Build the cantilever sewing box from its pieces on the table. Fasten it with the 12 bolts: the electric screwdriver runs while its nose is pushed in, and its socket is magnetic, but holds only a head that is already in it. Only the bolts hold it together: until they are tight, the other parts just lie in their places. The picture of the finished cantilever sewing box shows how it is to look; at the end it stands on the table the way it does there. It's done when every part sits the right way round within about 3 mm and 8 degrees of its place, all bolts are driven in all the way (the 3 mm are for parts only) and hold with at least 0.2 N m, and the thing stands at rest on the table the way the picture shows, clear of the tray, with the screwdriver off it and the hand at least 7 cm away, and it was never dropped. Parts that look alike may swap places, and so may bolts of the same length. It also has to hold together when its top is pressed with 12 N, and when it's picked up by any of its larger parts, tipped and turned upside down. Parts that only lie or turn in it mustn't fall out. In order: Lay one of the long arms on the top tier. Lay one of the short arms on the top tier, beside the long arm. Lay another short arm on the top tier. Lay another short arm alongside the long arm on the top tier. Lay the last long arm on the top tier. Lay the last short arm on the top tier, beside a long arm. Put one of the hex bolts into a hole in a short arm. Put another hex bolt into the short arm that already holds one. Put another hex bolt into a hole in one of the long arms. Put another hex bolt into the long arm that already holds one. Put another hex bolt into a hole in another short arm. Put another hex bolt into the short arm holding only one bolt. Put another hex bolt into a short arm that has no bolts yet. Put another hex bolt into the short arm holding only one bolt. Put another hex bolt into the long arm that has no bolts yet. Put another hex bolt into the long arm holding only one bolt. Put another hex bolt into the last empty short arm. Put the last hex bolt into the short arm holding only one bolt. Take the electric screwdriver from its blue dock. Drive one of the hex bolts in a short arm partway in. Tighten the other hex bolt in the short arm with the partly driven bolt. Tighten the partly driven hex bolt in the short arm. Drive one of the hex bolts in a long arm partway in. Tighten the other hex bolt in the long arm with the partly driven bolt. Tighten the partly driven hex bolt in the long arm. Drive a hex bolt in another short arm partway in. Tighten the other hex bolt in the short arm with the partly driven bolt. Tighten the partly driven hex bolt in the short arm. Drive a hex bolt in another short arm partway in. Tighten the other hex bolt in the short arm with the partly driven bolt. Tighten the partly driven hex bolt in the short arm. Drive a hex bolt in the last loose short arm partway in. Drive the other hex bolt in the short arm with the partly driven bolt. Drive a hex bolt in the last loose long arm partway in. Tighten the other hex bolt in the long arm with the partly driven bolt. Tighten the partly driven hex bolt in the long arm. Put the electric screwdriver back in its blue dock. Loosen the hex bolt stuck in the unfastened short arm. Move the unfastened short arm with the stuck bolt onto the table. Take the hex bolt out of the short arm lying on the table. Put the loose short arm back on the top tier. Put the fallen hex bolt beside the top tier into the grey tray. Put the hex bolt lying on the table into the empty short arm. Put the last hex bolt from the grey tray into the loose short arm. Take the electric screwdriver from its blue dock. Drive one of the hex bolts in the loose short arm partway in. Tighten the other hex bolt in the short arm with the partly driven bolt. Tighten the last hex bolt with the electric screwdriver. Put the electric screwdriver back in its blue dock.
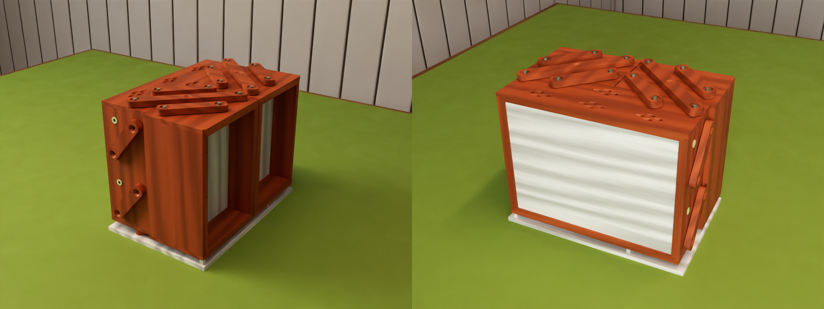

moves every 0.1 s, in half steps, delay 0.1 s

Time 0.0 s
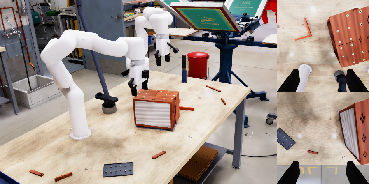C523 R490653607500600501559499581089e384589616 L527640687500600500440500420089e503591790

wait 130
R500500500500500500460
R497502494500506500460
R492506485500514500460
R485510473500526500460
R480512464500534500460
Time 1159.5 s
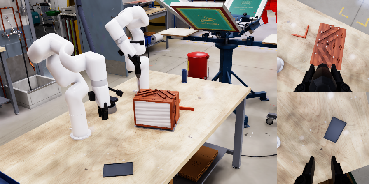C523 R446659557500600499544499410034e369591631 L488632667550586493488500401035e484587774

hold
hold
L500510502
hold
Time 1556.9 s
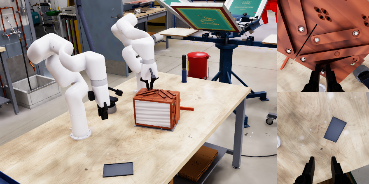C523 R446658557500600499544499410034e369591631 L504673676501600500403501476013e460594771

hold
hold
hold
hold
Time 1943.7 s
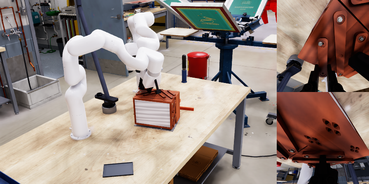C523 R502672659480587545409501459000e412588631 L492671672475597495523501403017e489588779

hold
hold
hold
hold
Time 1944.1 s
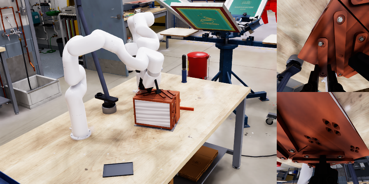C523 R502672659480587545409500460000e412588631 L492671672475597495523501403017e489588779

hold
hold
hold
hold
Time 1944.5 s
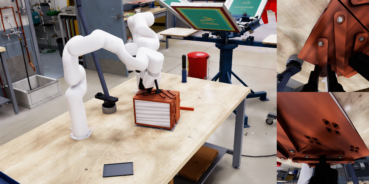C523 R502672659480587545409501460000e412588631 L492671672475597495523501403017e489588779

hold
hold
hold
hold
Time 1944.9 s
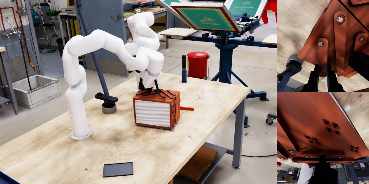C523 R502672659480587545409501459000e412588631 L492671672475597495523501403017e489588779

hold
hold
hold
hold
hold
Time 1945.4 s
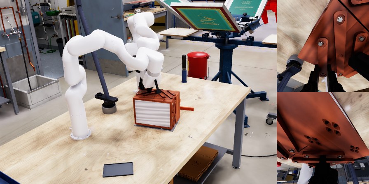C523 R502672659480587545409501459000e412588631 L492671672475597495523501403017e489588779

hold
hold
hold
hold
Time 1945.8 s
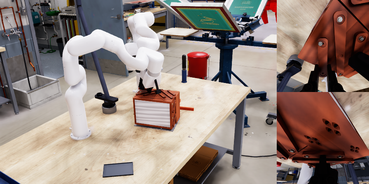C523 R502672659480587545409500459000e412588631 L492671672475597495523501403017e489588779

hold
hold
hold
hold
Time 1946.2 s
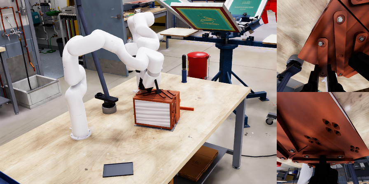C523 R502672659480587545409501459000e412588631 L492671672475597495523501403017e489588779

hold
hold
hold
hold
hold
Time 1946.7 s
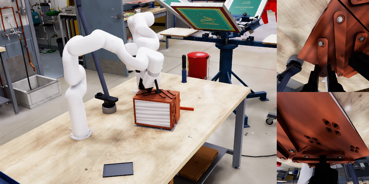C523 R502672659480587545409500459000e412588631 L492671672475597495523501403017e489588779

hold
hold
hold
hold
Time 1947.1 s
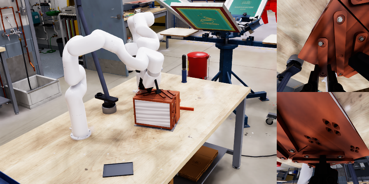C523 R502672659480587545409501459000e412588631 L492671672475597495523501403017e489588779

hold
hold
hold
hold
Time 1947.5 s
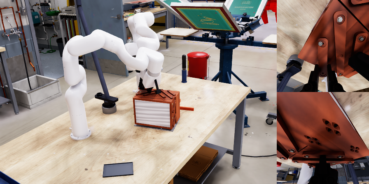C523 R502672659480587545409501459000e412588631 L492671672475597495523501403017e489588779

hold
hold
hold
hold
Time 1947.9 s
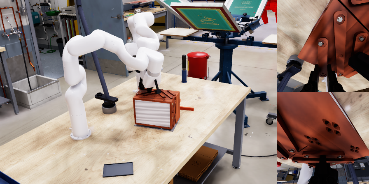C523 R502672659480587545409501459000e412588631 L492671672475597495523501403017e489588779

hold
hold
hold
L500498500
